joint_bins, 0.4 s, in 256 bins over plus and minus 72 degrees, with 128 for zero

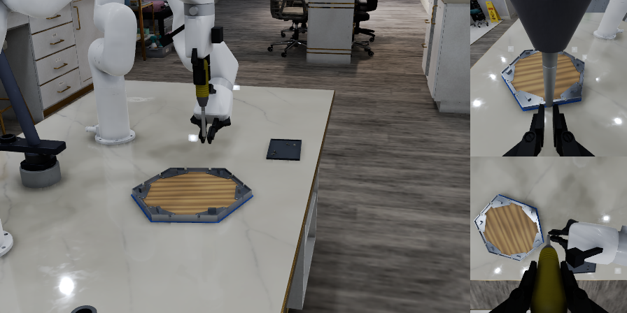R joints 53 26 2 76 -1 78 -125, 410 159 269, 0 0 -100, 0 100 0, 34. L joints -47 10 42 146 66 59 -149, 410 186 93, 0 -85 -52, -100 0 0, 12. Camera 814 -1153 620, -22 89 -39, 97 23 -2

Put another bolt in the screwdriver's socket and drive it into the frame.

126 120 128 138 128 125 126 1 125 129 123 126 121 132 129 34
